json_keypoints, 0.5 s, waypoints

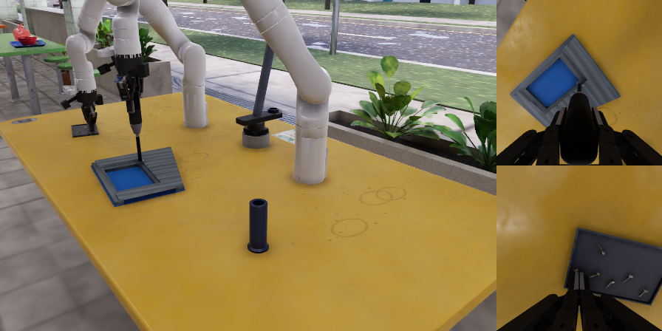R 436 -481 31, 1 0 -100, -3 -100 0, 0. L 427 -57 210, 0 0 -100, -74 -67 0, 37. Camera 914 1144 536, -56 -73 -39, -79 61 0
{"right": {"points": [434.2, -481.7, 150.8, 435.9, -471.3, 30.9, 435.3, -491.3, 30.8]}, "left": {"points": [426.9, -56.3, 330.1, 405.9, -75.8, 210.1, 448.2, -37.5, 210.1]}}

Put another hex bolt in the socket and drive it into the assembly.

{"right": {"points": [433.9, -480.5, 147.0, 434.8, -470.0, 27.0, 434.2, -490.0, 26.9]}, "left": {"points": [426.5, -55.3, 324.0, 419.4, -62.0, 203.9, 434.3, -48.5, 204.0]}}
